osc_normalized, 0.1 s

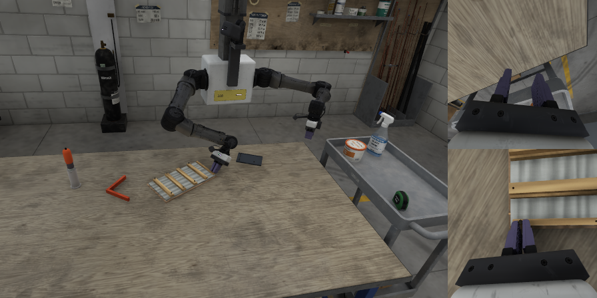R 502 -199 27, 35 -54 -77, -83 -56 2, 6. L 465 371 169, 0 0 -100, -73 68 0, 39. Base. Camera 1700 -562 969, -80 27 -54, 28 96 6

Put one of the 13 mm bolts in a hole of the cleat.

[0.000, 0.000, 0.000, 0.000, 0.000, 0.000, 0.55, 0.000, 0.000, 0.000, 0.000, 0.000, 0.000, 0.17, 0.000, 0.000, 0.000]
